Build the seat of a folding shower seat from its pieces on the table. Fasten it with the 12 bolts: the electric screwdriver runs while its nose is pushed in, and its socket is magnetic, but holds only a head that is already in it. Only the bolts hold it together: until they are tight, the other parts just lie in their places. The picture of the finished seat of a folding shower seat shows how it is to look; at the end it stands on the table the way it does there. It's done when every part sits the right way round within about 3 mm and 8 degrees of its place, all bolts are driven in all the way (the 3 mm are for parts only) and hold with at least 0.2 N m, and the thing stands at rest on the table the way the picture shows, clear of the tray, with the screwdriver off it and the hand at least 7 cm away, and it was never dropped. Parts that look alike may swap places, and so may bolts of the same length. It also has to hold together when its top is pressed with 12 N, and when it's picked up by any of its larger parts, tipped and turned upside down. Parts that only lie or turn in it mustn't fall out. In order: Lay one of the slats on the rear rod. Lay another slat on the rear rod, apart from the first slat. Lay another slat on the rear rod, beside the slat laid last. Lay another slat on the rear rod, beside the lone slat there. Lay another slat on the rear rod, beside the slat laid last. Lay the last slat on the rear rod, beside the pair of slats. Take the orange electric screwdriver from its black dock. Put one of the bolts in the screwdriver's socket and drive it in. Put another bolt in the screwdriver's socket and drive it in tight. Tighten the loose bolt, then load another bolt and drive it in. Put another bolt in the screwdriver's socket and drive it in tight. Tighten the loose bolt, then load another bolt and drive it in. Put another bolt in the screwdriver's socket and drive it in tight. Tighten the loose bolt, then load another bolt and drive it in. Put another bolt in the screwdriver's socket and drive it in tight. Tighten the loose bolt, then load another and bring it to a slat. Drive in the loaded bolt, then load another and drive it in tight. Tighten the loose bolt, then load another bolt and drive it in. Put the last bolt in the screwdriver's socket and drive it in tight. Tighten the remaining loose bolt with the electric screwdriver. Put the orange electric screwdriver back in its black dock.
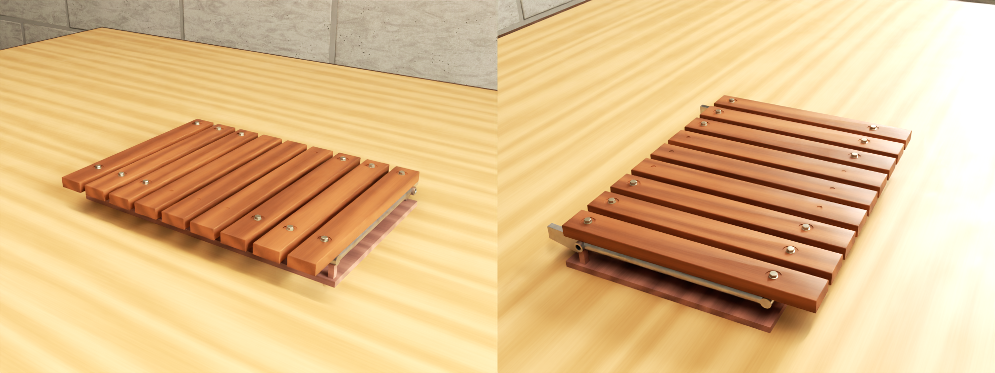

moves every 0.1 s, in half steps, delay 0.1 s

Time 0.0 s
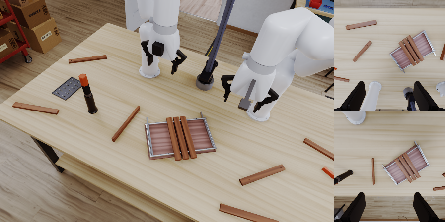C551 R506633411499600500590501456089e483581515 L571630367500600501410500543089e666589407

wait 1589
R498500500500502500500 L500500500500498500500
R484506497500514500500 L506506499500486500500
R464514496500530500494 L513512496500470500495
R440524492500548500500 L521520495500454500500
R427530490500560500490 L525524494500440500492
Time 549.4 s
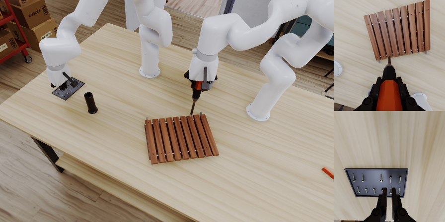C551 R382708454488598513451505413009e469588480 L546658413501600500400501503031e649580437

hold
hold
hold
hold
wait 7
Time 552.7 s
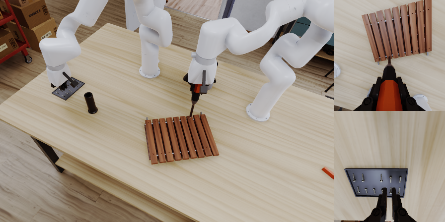C551 R382708454488598513451505413009e469588480 L545661413501600500400501503031e647580437

hold
L502502500
L502500500
L502496500
L500492500
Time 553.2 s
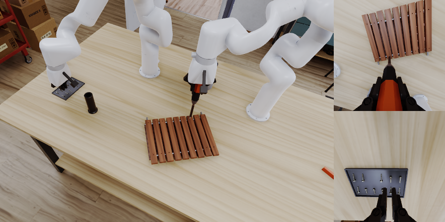C551 R382708454488598513451505413009e469588480 L546661413500600500400500503031e648580437

L498488500
L498488500
L500492500
L500494500
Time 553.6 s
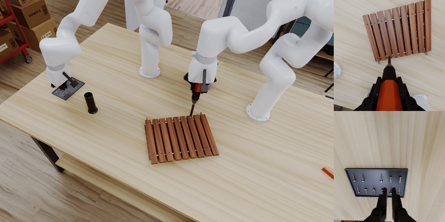C551 R382708454488598513451505413009e469588480 L546660413501600501400501503031e648580437

hold
L500496500
hold
hold
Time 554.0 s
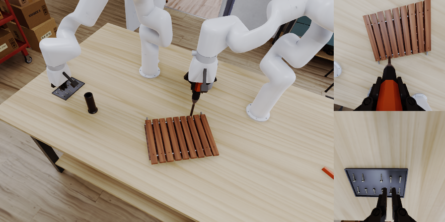C551 R382708454488598513451505413009e469588480 L546659413501600500400501503031e648580437

hold
hold
hold
hold
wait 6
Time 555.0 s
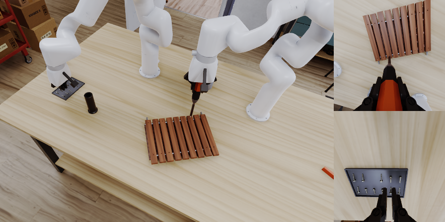C551 R382708454488598513451505413009e469588480 L546659413501600500400501503031e648580437

hold
hold
hold
hold
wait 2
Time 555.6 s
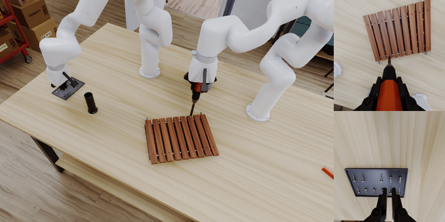C551 R382708454488598513451505413009e469588480 L546659413501600500400501503031e648580437

hold
hold
hold
hold
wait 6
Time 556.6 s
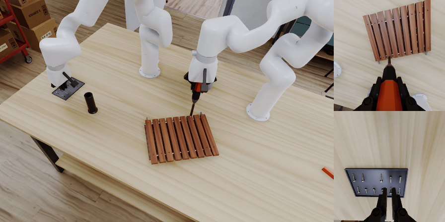C551 R382708454488598513451505413009e469588480 L546659413501600500400501503031e648580437

hold
hold
hold
hold
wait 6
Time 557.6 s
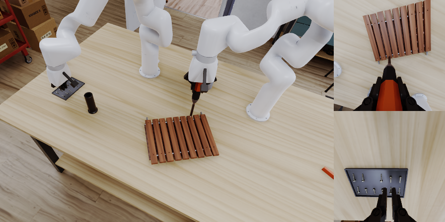C551 R382708454488598513451505413009e469588480 L546659413501600500400501503031e648580437

hold
hold
hold
hold
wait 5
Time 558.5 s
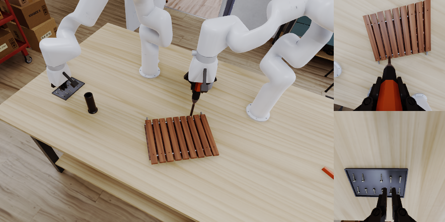C551 R382708454488598513451505413009e469588480 L546659413501600500400501503031e648580437

hold
hold
hold
hold
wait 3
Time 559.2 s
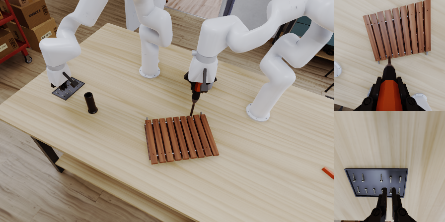C551 R382708454488598513451505413009e469588480 L546659413501600500400501503031e648580437

hold
hold
hold
hold
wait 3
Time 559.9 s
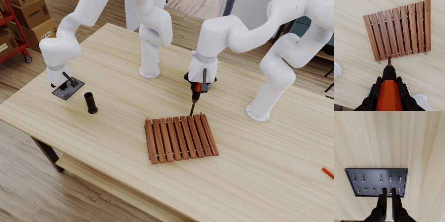C551 R382708454488598513451505413009e469588480 L546659413501600500400501503031e648580437

hold
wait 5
L500500500
L500502500
L500506500
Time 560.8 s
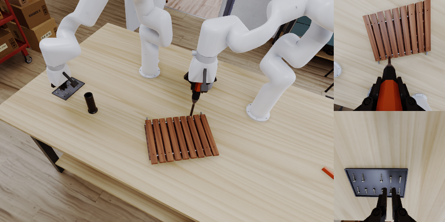C551 R382708454488598513451505413009e469588480 L546660413501600500400501503031e648580437

L500506502
L500504502
L500504502
L500504500
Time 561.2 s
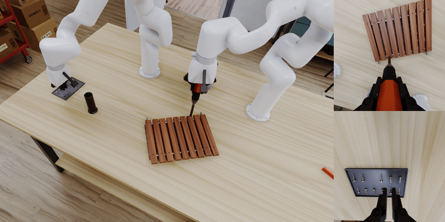C551 R382708454488598513451505413009e469588480 L546661413500600500400500503031e648580437

L502506500
hold
hold
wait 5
L502502500
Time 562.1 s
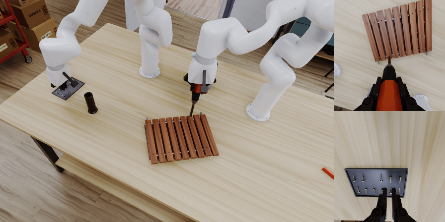C551 R382708454488598513451505413009e469588480 L546661413500600500400500503031e648580437

L502500500
L500496500
L500492498
L500488498
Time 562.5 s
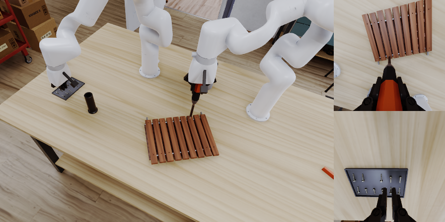C551 R382708454488598513451505413009e469588480 L546661413501600500400501503031e648580437

L498488500
L498492502
L500494502
hold
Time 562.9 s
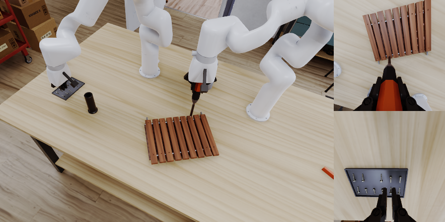C551 R382708454488598513451505413009e469588480 L546660413501600500400501503031e648580437

hold
hold
hold
hold
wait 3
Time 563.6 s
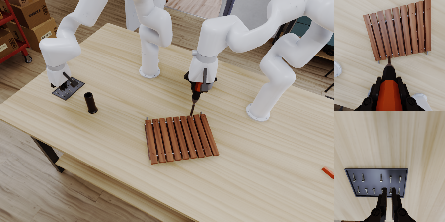C551 R382708454488598513451505413009e469588480 L546659413501600500400501503031e648580437

hold
hold
hold
hold
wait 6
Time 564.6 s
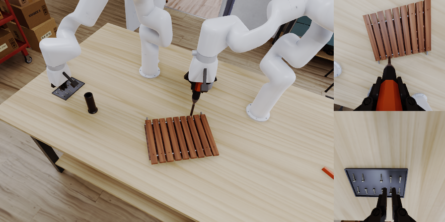C551 R382708454488598513451505413009e469588480 L546659413501600500400501503031e648580437

hold
hold
hold
hold
hold
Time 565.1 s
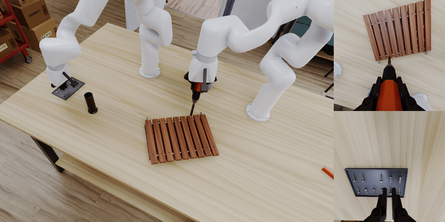C551 R382708454488598513451505413009e469588480 L546659413501600500400501503031e648580437

hold
hold
hold
hold
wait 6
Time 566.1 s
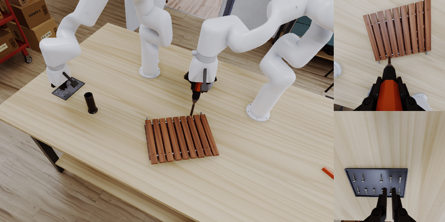C551 R382708454488598513451505413009e469588480 L546659413501600500400501503031e648580437

hold
hold
hold
hold
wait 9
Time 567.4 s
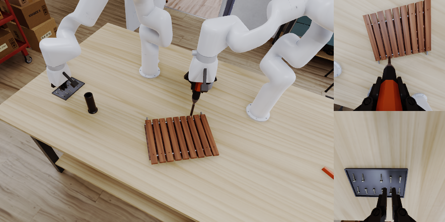C551 R382708454488598513451505413009e469588480 L546659413501600500400501503031e648580437

hold
hold
hold
hold
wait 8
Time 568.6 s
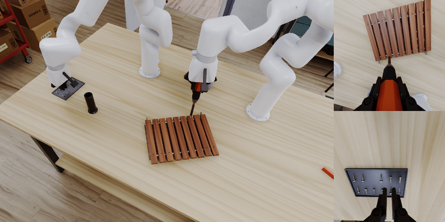C551 R382708454488598513451505413009e469588480 L546659413501600500400501503031e648580437

hold
hold
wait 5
L500500500
L500502500
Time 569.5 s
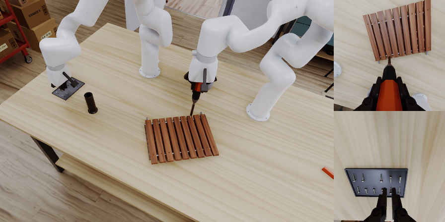C551 R382708454488598513451505413009e469588480 L546659413501600500400500503031e648580437

L500504500
L500506498
L498506498
L500504498
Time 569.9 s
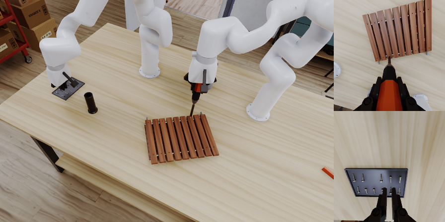C551 R382708454488598513451505413009e469588480 L546661413501600500400501503031e648580437

L500502500
L500504500
hold
hold
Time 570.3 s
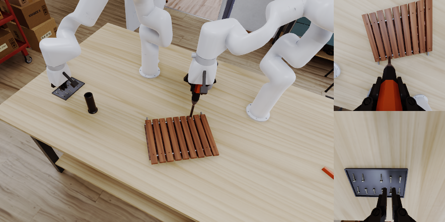C551 R382708454488598513451505413009e469588480 L546662413501600501400501503031e648580437

hold
hold
Le499500508
hold
hold
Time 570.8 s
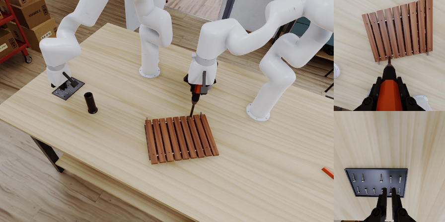C551 R382708454488598513451505413009e469588480 L546662413501600500400501503031e647580438

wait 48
L500500500
L500502500
L500504502
L500504502
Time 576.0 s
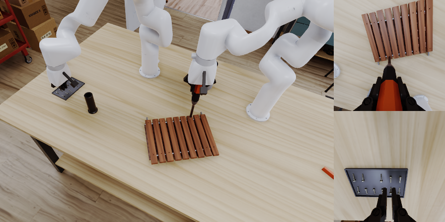C551 R382708454488598513451505413009e469588480 L546663413501600500400501503031e647580438

hold
L500502500
L500504500
L502504502
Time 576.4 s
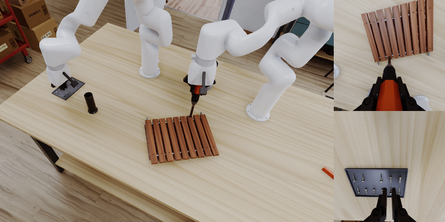C551 R382708454488598513451505413009e469588480 L546663413501600500400501503031e647580438

L502504502
hold
L500502500
hold
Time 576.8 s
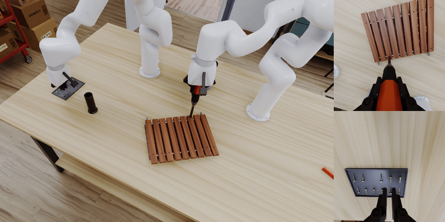C551 R382708454488598513451505413009e469588480 L546664413501600500400501503031e647580438

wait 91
L500506500
L502512500
L502516500
hold
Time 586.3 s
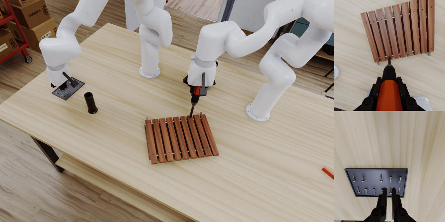C551 R382708454488598513451505413009e469588480 L546665413500600500400500503031e647580438

L502512500
hold
hold
L502512500
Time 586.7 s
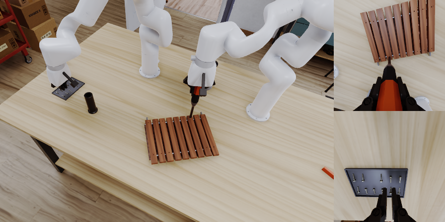C551 R382708454488598513451505413009e469588480 L546665413501600500400501503031e647580438

R500506498
R501520496500496500500
R501530496 L502512500
R498524498500496500500
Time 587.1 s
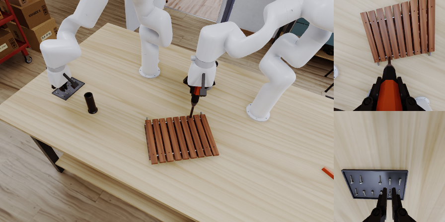C551 R383712454488598513452506412009e467590478 L546665413501600500400501503031e647580438

R496516497 L502512500
R498510500
R500510500 L502512500
R500508500
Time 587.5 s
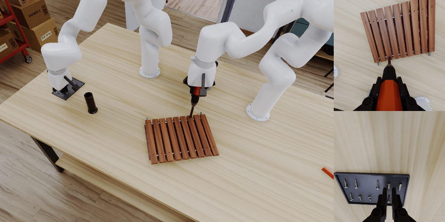C551 R382714453488598513453505412009e466591476 L546666413501600500400501503031e647580438

R500508500
R500508500 L502506500
R500508502 L502500500
L500494500
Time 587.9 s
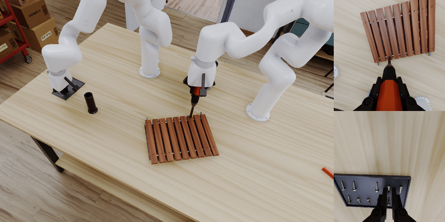C551 R382716453488598512453505412009e465591476 L546665413500600500400500503031e647580438

R500502500500500500491 L500492500
L500492500
L500490500
hold
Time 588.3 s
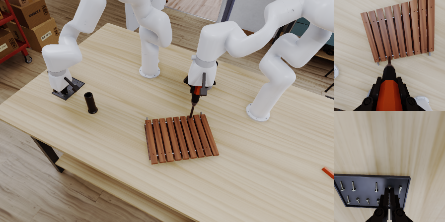C551 R382716453488598512453505412002e465591476 L546665413500600500400500503031e647580438

hold
hold
hold
hold
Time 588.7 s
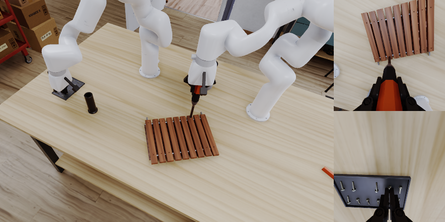C551 R382716453488598512453505412002e465591476 L546664413501600500400501503031e647580438

hold
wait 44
R500490500 L494492501
R500468500 L485484504
R510454500497500495500 L466478511
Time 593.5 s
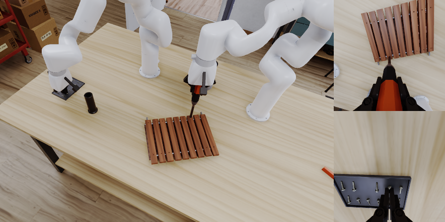C551 R382715454488598513453505412002e466590477 L545663413501600501400501503031e646580438

R530458503494500489500 L442478519
R559476510491500478500 L422476528
R587486512485500469500 L412472532
R607492514480500462500 L407470533
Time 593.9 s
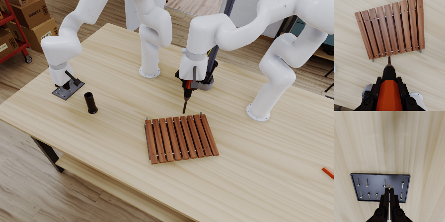C551 R388708455495600509454505412002e470586483 L534659417501600501400501503031e638580435

R615496517478500460500 L405470535
R615496513479500458500 L407472535
R615496513477500456500 L405468535
R613494504477500458500 L408470531
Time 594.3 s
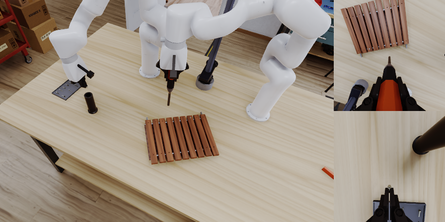C551 R414707458526596493455505411002e477582495 L513653424501600500400501503031e616584430

R610492496479500458500 L410470532
R608490485479500458500 L422476528
R607492479479500458500 L438482520
R608494469477500458500 L459496514
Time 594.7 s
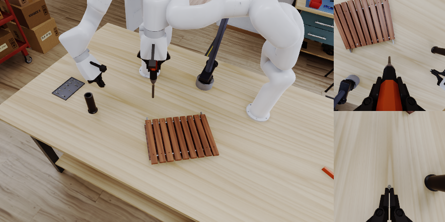C551 R437705457552582478457504410002e478581498 L495648430501600500400501503031e599593429

R604496458476500460500 L483512507
R603496450477502458500 L493514503
R602494444479500458500
R605494442479500458500 L500498500
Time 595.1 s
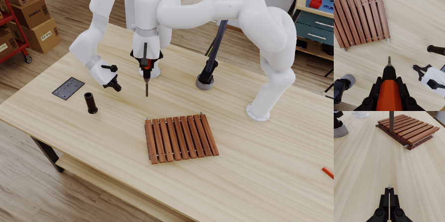C551 R459704448573559467457503410002e474583492 L491650432501600500400501503031e597594429

R600494444478502460500
R589496450479502466500
R578498456484502475500
R560500465492502485500
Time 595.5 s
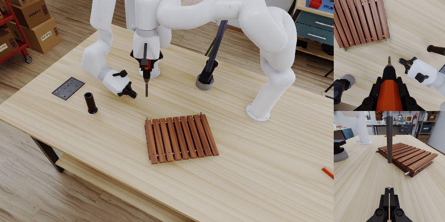C551 R479703437586534461458501409002e469587483 L491650432501600500400501503031e597594429

R551502476
R531502485
hold
hold
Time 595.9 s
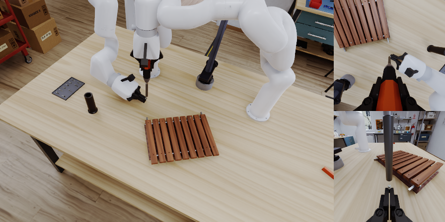C551 R488703433587529460458501409002e470587481 L491650432501600500400501503031e597594429

hold
R500500500
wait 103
L500502500
L500506500
